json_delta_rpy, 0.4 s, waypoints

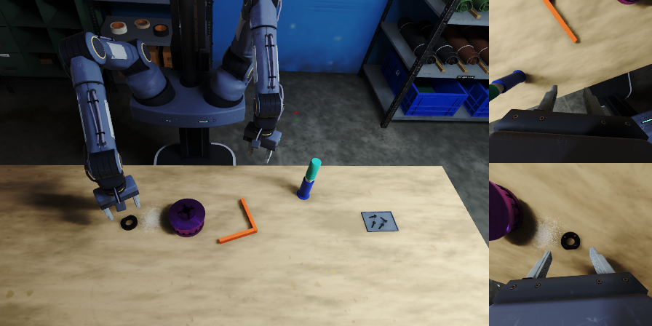R 598 -178 85, 0 1 -100, 49 -87 -1, 74. L 433 252 151, 0 0 -100, -46 -89 0, 51. Base. Camera 1146 90 987, -63 10 -77, 6 99 8

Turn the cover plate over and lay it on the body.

{"right": {"position": {"x": 2.4, "y": -0.3, "z": -27.2}, "rotation": {"roll": -0.6, "pitch": 0.0, "yaw": 1.3}}, "left": {"position": {"x": -0.2, "y": 0.3, "z": 0.1}, "rotation": {"roll": 0.2, "pitch": 0.1, "yaw": 0.1}}}
